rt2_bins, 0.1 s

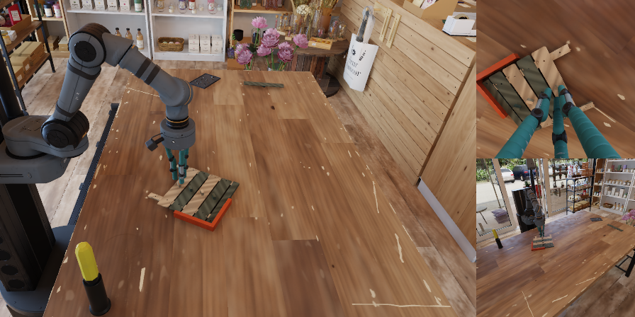R 533 -108 55, 0 0 -100, -98 21 0, 18. Base. Camera 602 -1001 802, 10 79 -60, 100 -8 6

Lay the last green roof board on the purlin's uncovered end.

0 137 138 132 129 122 130 211 128 128 128
